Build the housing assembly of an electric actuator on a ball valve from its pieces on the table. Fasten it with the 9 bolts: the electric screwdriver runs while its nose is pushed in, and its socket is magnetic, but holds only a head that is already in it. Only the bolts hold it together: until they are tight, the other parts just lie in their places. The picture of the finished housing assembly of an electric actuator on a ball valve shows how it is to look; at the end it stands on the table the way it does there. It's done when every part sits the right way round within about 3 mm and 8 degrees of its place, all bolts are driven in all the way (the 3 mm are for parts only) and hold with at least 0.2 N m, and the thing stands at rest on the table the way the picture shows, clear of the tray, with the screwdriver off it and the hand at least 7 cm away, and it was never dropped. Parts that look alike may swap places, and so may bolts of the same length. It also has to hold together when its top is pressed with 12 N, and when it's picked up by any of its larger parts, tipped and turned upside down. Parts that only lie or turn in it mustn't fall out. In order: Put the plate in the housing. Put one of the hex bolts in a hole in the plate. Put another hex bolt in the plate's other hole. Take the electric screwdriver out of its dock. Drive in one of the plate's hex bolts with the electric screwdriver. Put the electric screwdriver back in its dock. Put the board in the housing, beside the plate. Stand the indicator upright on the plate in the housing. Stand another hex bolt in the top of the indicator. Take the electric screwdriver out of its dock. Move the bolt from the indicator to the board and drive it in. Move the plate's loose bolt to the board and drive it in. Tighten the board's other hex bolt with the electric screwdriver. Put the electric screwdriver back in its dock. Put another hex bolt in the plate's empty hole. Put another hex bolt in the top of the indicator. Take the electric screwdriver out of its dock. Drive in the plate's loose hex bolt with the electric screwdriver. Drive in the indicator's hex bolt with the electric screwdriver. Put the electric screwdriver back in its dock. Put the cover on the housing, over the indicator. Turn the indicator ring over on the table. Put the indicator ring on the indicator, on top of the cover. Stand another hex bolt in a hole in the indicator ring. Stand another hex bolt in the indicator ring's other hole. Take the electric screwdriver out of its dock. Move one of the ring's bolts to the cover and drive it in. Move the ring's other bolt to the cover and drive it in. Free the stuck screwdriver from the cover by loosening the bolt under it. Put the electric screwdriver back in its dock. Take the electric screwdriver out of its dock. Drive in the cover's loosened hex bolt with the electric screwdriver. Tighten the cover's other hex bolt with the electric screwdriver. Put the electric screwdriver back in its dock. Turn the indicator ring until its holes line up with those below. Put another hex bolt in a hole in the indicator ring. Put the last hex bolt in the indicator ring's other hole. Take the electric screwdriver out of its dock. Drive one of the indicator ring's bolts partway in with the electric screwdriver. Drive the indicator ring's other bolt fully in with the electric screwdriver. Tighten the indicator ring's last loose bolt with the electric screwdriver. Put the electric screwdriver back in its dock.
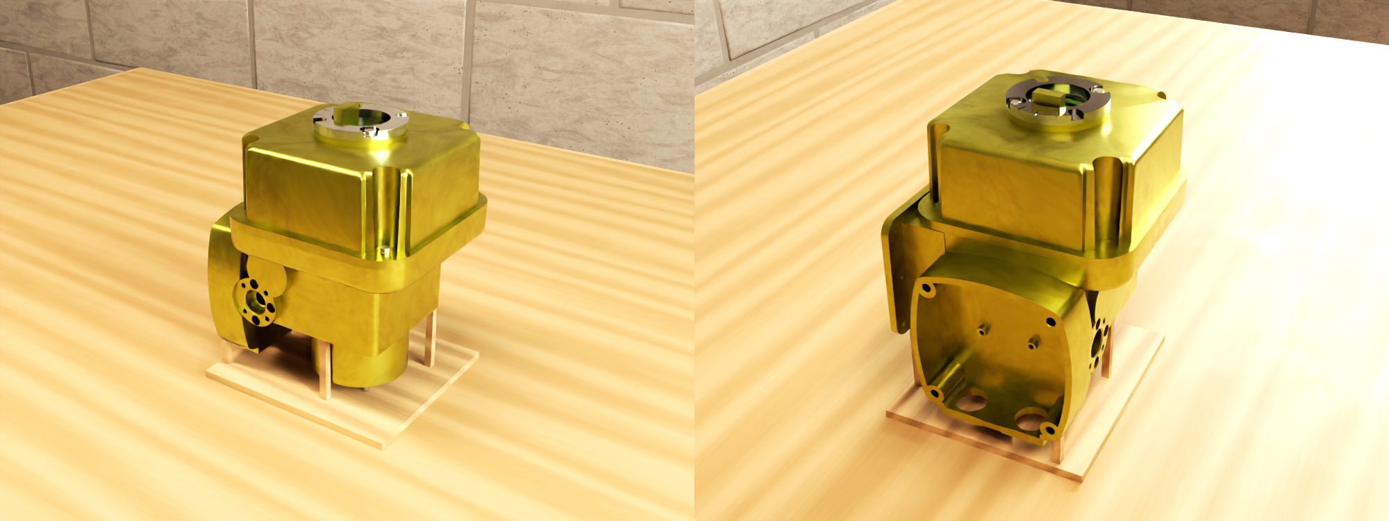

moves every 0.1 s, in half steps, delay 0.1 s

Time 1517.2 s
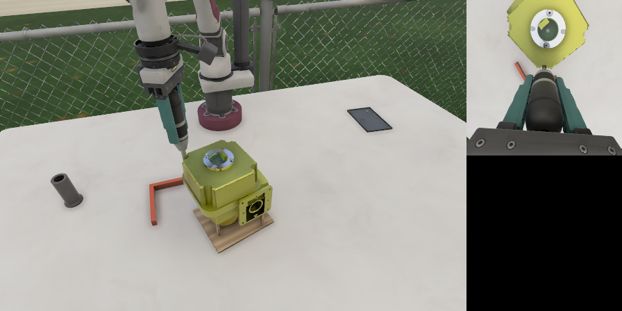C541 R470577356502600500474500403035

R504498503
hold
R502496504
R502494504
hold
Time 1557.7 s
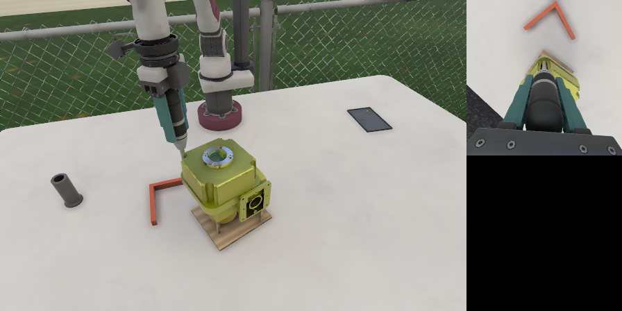C541 R470577357502600499542500591035

hold
hold
hold
hold
hold
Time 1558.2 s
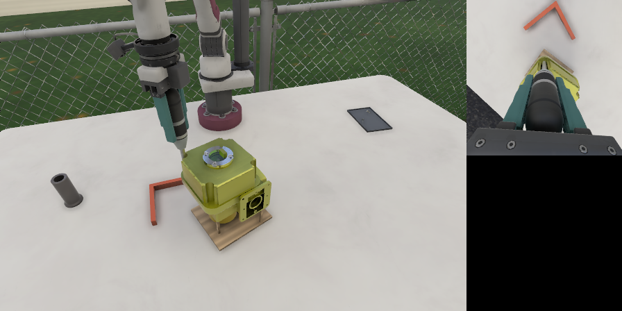C541 R470577357502600499542500591035

hold
hold
R505496497
hold
R506498499
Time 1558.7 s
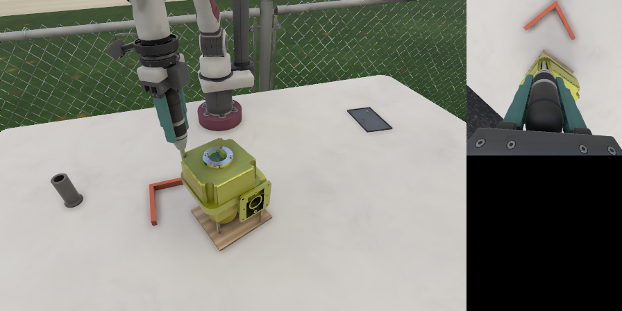C541 R470577357502600499542500591035

hold
hold
hold
hold
hold
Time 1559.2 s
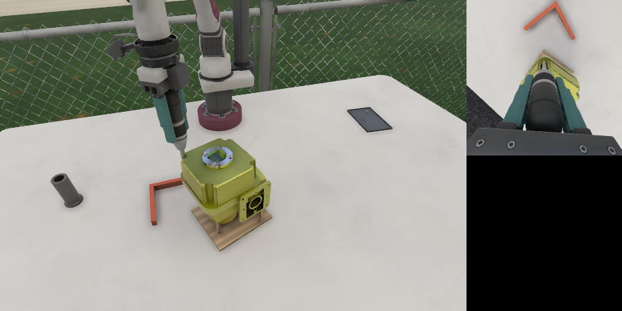C541 R470577357502600499542500591035

hold
hold
hold
hold
hold
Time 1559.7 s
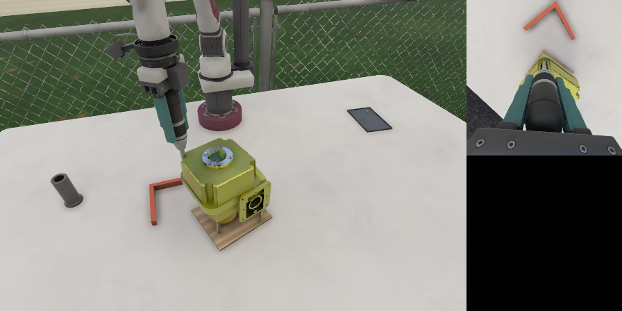C541 R470577357502600499542500591035

hold
hold
hold
hold
hold
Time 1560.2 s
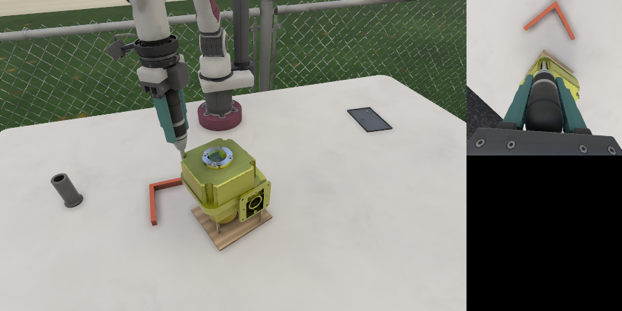C541 R470577357502600499542500591035

hold
hold
hold
hold
hold
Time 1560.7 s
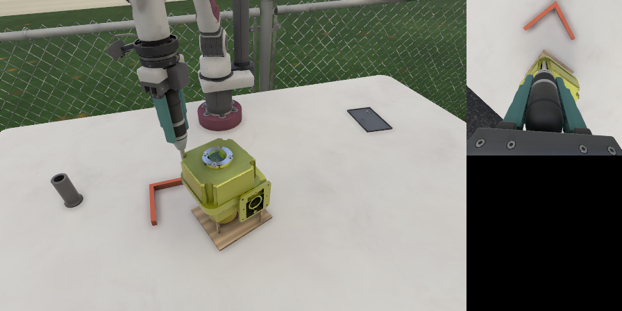C541 R470577357502600499542500591035

hold
hold
hold
hold
hold
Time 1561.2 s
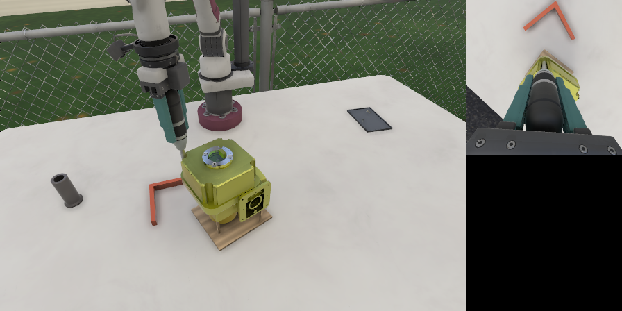C541 R470577357502600499542500591035

hold
hold
hold
hold
hold
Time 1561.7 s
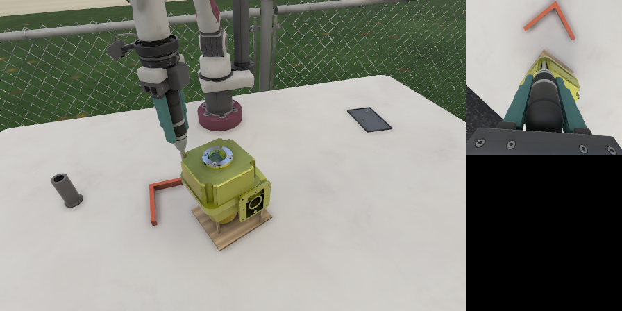C541 R470577357502600499542500591035

hold
hold
hold
hold
hold
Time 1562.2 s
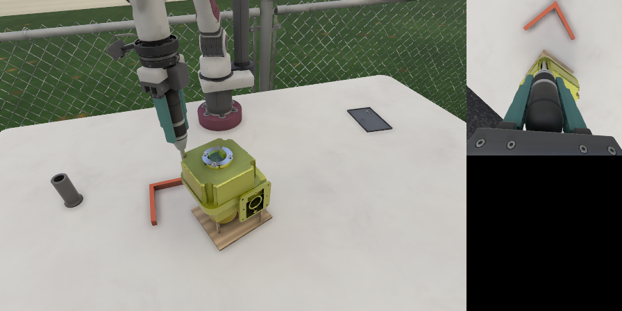C541 R470578357502600499542500591035

hold
hold
hold
hold
hold
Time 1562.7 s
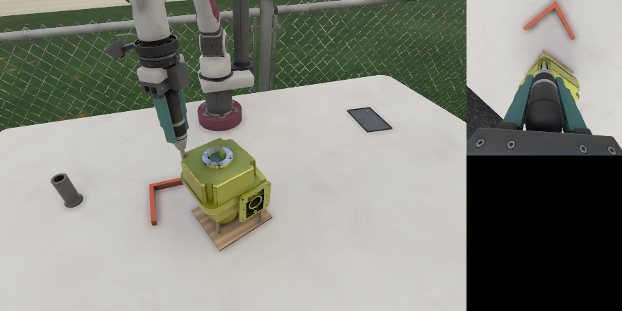C541 R470577357502600499542500591035

hold
hold
hold
hold
hold
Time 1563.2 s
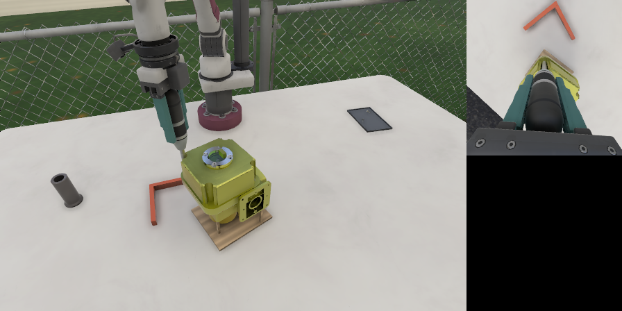C541 R470578357502600499542500591035

hold
hold
hold
hold
hold
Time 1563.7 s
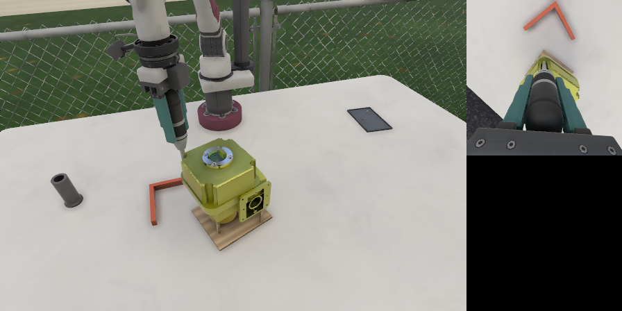C541 R470578357502600499542500591035

hold
hold
hold
hold
hold
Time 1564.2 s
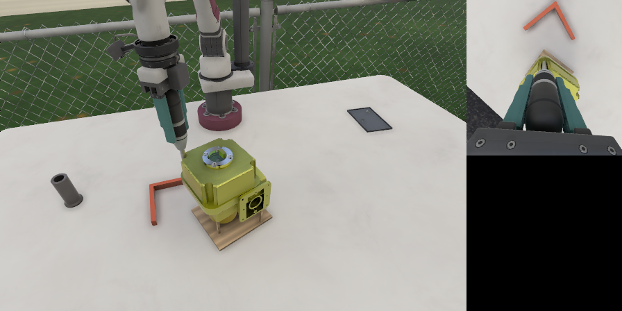C541 R470578357502600499542500591035

hold
hold
hold
hold
hold
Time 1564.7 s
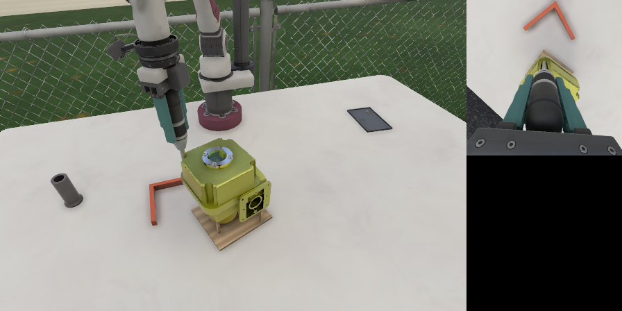C541 R470578357502600499542500591035

hold
hold
hold
hold
hold
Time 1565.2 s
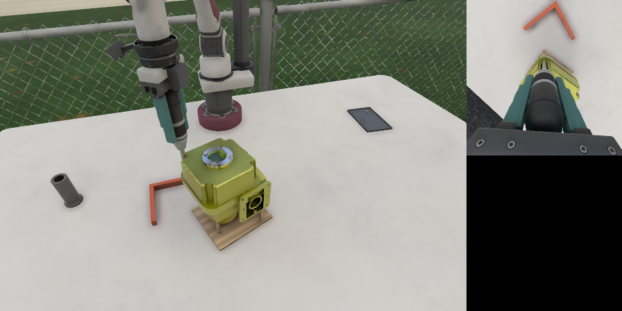C541 R470578357503600499542500591035

hold
hold
hold
hold
hold
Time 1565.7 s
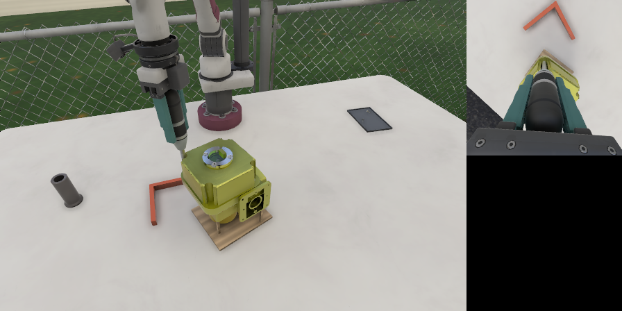C541 R470578357502600499542500591035

hold
hold
hold
hold
hold
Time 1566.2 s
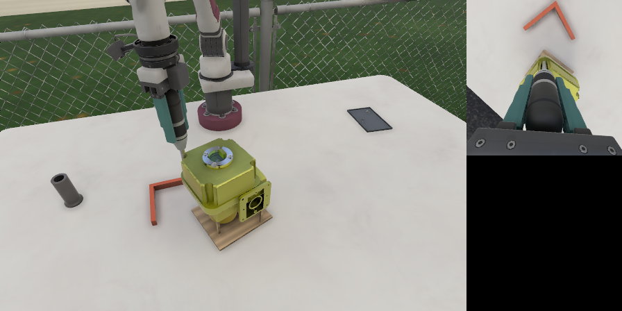C541 R470578357503600499542500591035

hold
hold
hold
hold
hold
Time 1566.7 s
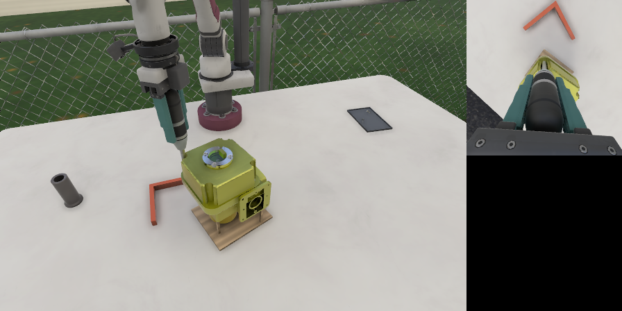C541 R470578357502600499542500591035

hold
hold
hold
hold
hold
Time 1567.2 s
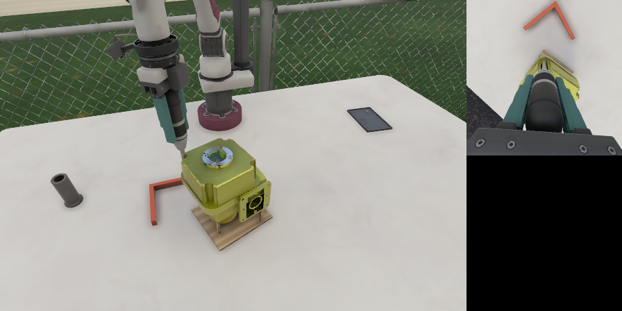C541 R470578357503600499542500591035

hold
hold
hold
hold
hold
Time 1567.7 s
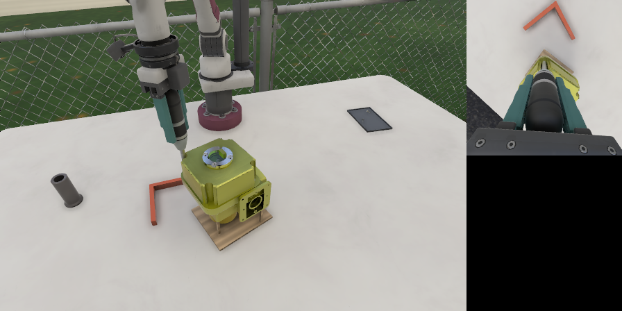C541 R470578357503600499542500591035

hold
hold
hold
hold
hold
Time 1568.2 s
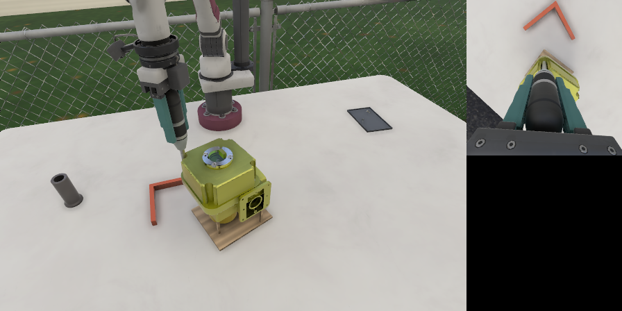C541 R470578357503600499542500591035

hold
hold
hold
hold
hold
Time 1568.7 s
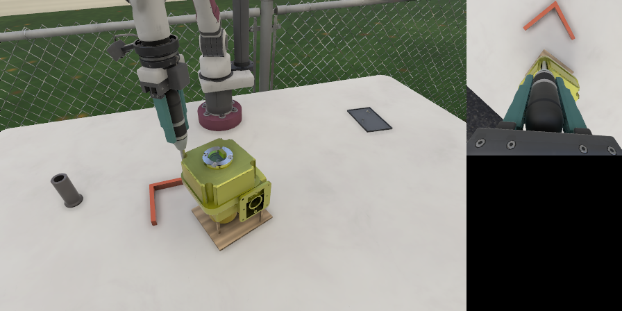C541 R470578357503600499542500591035

hold
hold
R504496498
hold
R501498497
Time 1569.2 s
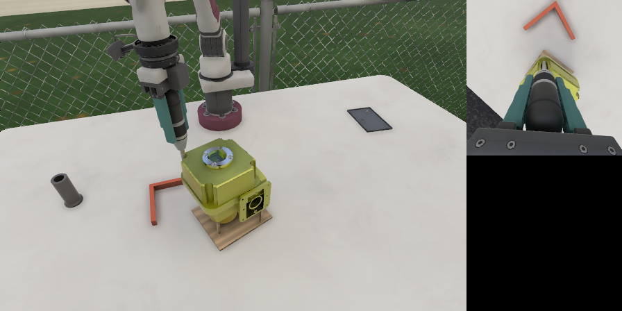C541 R470578357503600499542499591035

R501496497
R499496498
R499498498
R499498498
R499498498
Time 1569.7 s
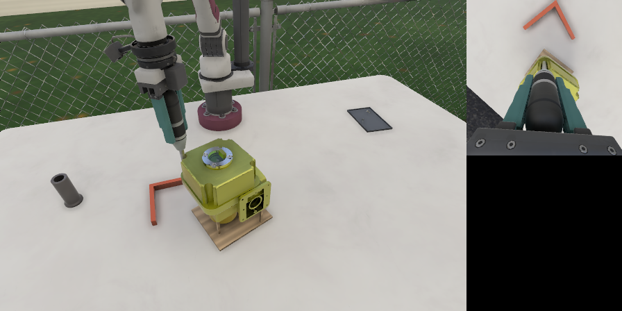C541 R469578357504600499542499591035

hold
hold
hold
hold
hold
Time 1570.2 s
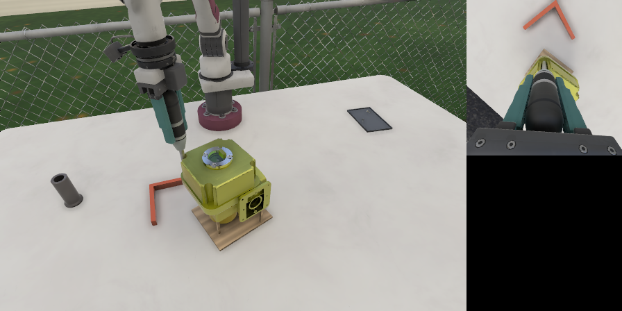C541 R469578357504600499542499591035

R499500498498500501515
hold
hold
hold
hold
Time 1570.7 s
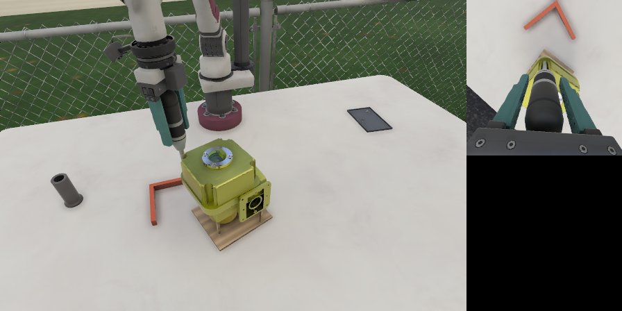C541 R469578357504600499542499591050

hold
hold
hold
hold
hold
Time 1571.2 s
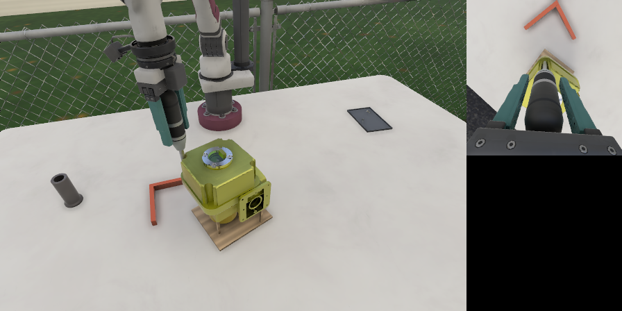C541 R469578357504600499542500591050

hold
hold
hold
hold
hold
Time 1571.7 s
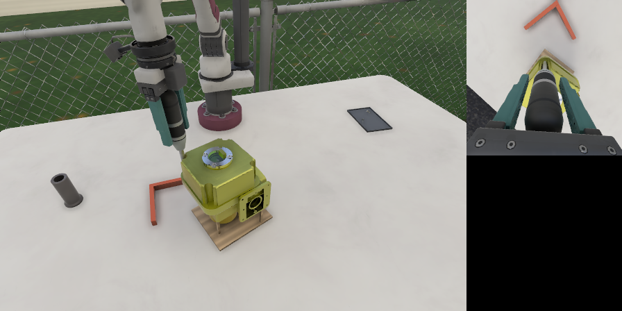C541 R469578357504600499542500591050

hold
R500498500500518500500
R500494500502552499500
R500492500502576499500
R500496500502584499500
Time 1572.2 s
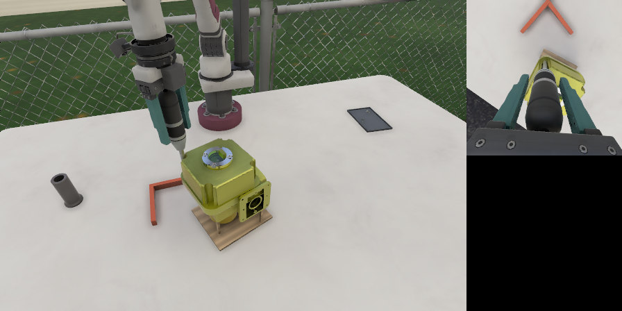C541 R469577356504600498568499573050

R500500500503584501500
R500502500503584501500
R500500500502584499500
R501500502502584499500
R499500503502584499500
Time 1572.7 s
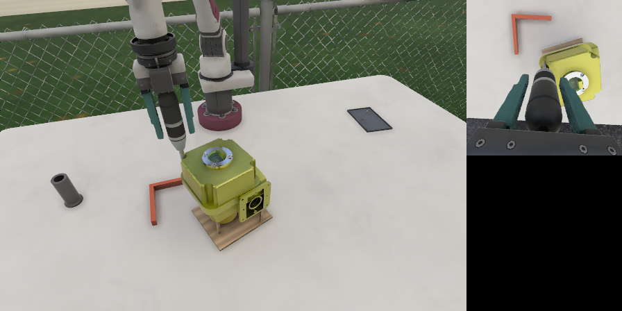C541 R469577357503600499600497506050

R498500501502584499500
R498500501502584499500
R500500500502584499500
R500500500502584499500
R500500500502584499500
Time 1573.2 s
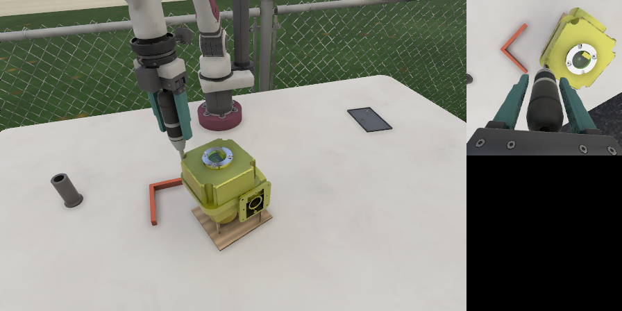C541 R469577357502600499576498435050

R500500500502584499500
R500498500502584499500
R500498500504584498500
R502500499502584499500
R502500499503584501500
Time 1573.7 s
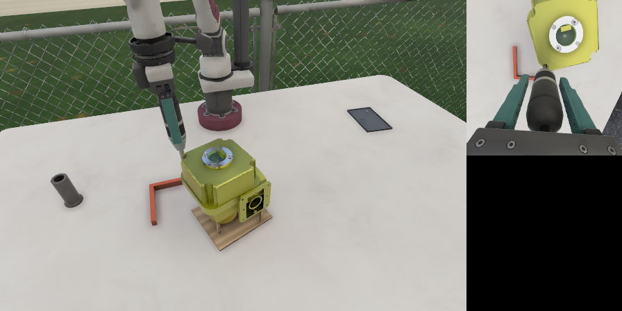C541 R469577357503600500510500400050

R500500500503586501500
R500500500502566499500
R500500500500534500500
hold
hold
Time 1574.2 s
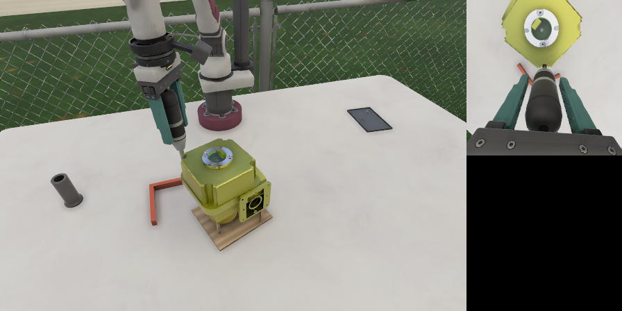C541 R469577357503600501464502407050

hold
hold
hold
hold
R500500500500500500496
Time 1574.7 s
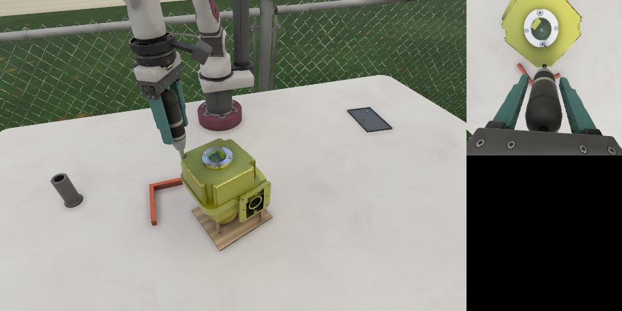C541 R469576357503600501464502407050

hold
R502502499
R502502499501500497500
hold
R500500500500500500500
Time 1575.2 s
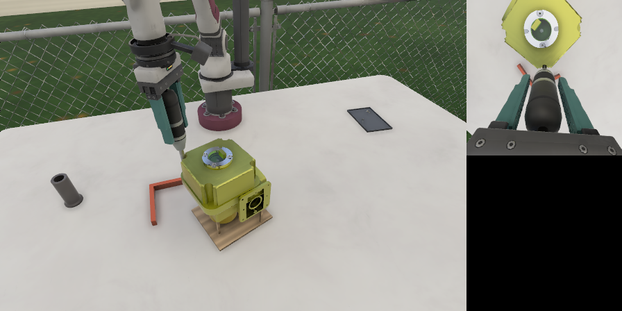C541 R469577357504600501464502407046

hold
hold
hold
hold
hold
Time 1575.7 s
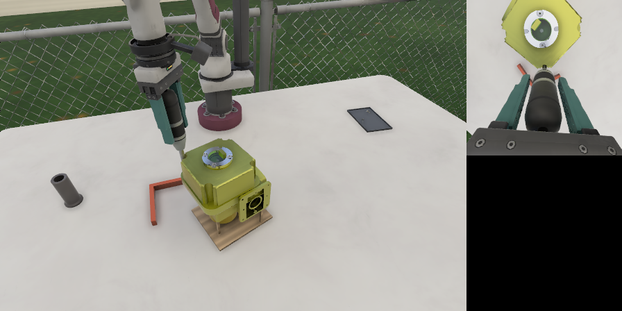C541 R469577357503600501464502407046

hold
hold
R500500500500500500497
R500500500500500500509
hold
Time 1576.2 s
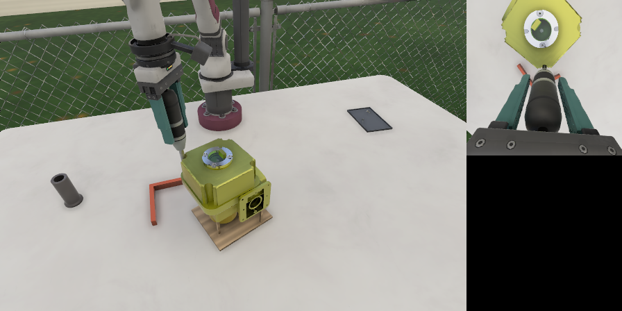C541 R469577357503600501464502407044

R500500500500500500497
hold
hold
R500500500500500500497
hold
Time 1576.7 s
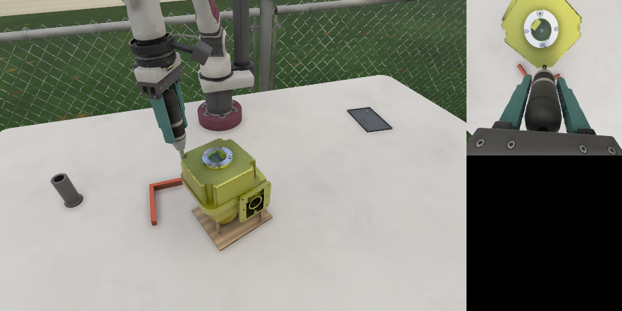C541 R469577357503600501464502407038

R500500500500500500497
hold
hold
hold
R500498500
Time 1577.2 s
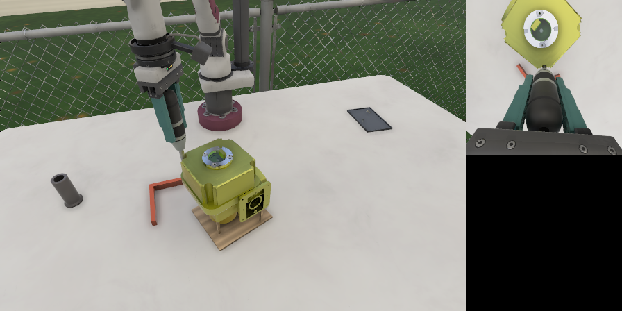C541 R469577357503600500464502407036

hold
hold
hold
R501500502
R501498502
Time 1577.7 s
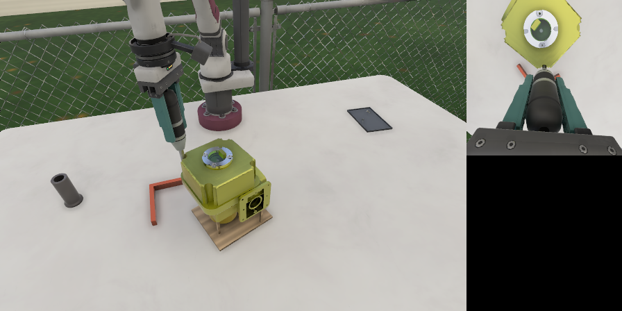C541 R469577357503600500464501407036

hold
hold
hold
hold
R500502500
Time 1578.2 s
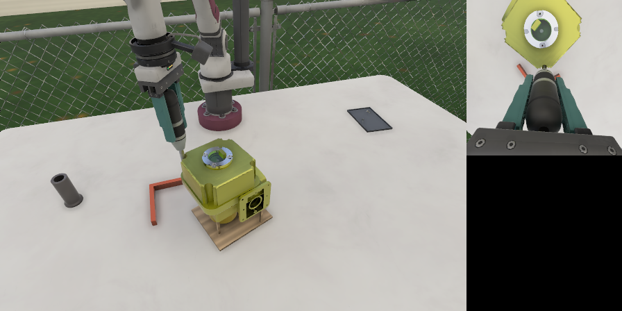C541 R469577357503600500464501407036

R500500500
hold
hold
hold
hold
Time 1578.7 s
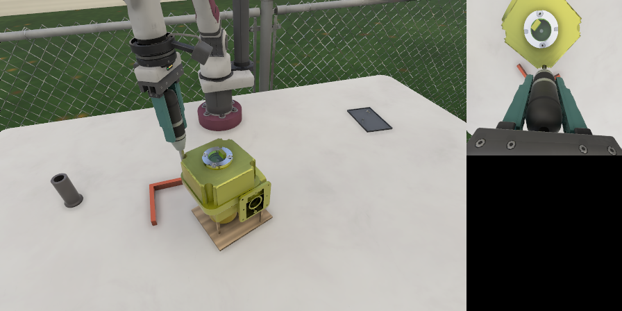C541 R469577357503600500464502407035

R500498500502488499500
R498502501500446500500
R498500501497404499500
R498500501497384499500
R500498500498380501500
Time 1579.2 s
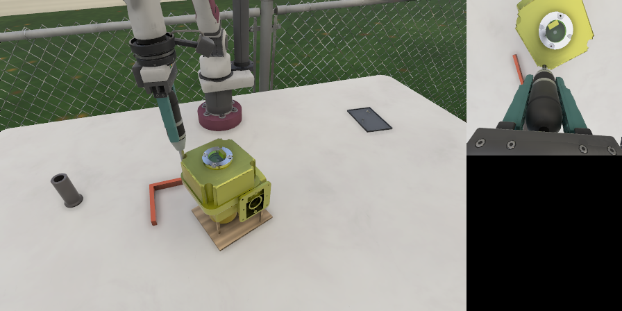C541 R469577357503600500521499402035

R500498500498380501500
R500502500498380501500
R500500500498378501500
R500500500498378501500
R500500500496380502500
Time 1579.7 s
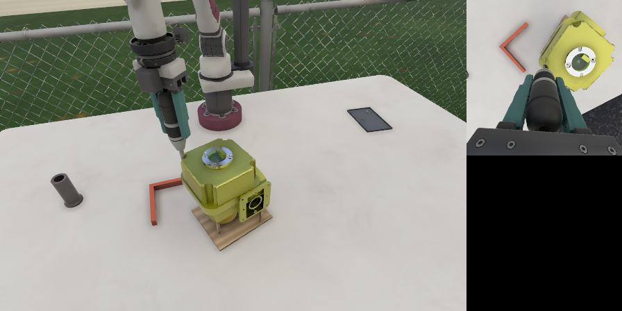C541 R469577357503600499596497474036

R500500500496380500500
R500500500496380500500
R500500500496380502500
R500500500496380502500
R499500498496380502500
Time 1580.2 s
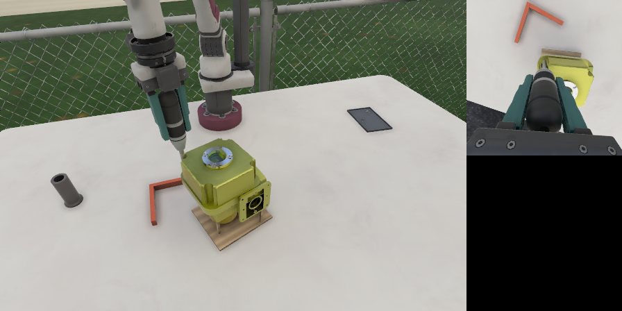C541 R469577357504600499568498573036

R499500498496380500500
R499500498496390500500
R499502498496432500500
R499500498498476501500
R499500498
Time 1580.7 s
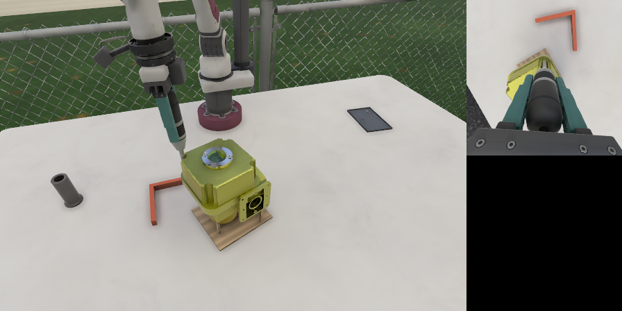C541 R469577357505600500501500600036

hold
hold
hold
hold
hold
